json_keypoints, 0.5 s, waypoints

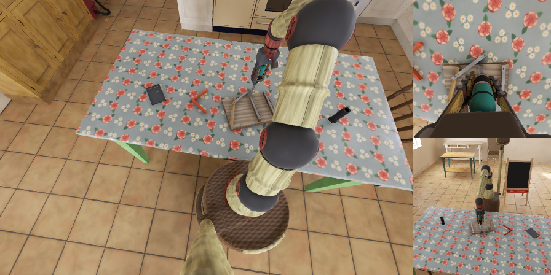R 577 -312 932, 1 2 -100, -9 -100 -2, 34. Base. Camera 34 170 1623, 38 -13 -92, -31 -95 0
{"arm": {"points": [576.2, -314.4, 1051.5, 580.0, -285.6, 932.0, 575.0, -338.9, 931.0]}, "base": [0.0, 0.0, 0.000]}

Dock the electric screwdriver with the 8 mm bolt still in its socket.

{"arm": {"points": [576.8, -313.5, 1052.7, 578.2, -304.6, 932.6, 576.3, -324.5, 932.7]}, "base": [-0.1, -0.1, 0.000]}
